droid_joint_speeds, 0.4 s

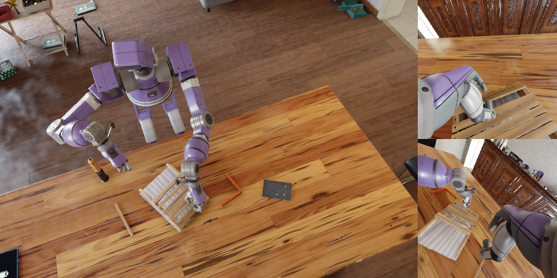R joints 94 64 -42 120 78 -85 24, 482 -224 1082, 0 0 -100, 91 42 0, 13, tips 17 27 107, 17 67 108, 6 43 74, -10 40 66. L joints 79 4 -41 60 21 -72 69, 675 4 845, -1 -42 -91, -87 -44 21, 13, tips 18 -27 106, 18 -67 108, 6 -43 72, -10 -40 65. Torso joints 418. Base. Camera 1303 -13 2397, -52 12 -84, 34 94 -7

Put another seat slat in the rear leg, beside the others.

[0.00, 0.00, 0.00, 0.00, 0.00, 0.00, 0.00, 0.86, 0.000, 0.000, 0.000, 0.000, 0.000, 0.000, 0.000, 0.000, 0.000, 0.000, 0.000, 0.000, 0.15, 0.00, 0.11, -0.28, 0.10, 0.13, -0.13, 0.87, 0.000, 0.000, 0.000, 0.000, 0.000, 0.000, 0.000, 0.000, 0.003, 0.000, 0.001, 0.003, 0.000, 0.000, 0.000, 0.000]
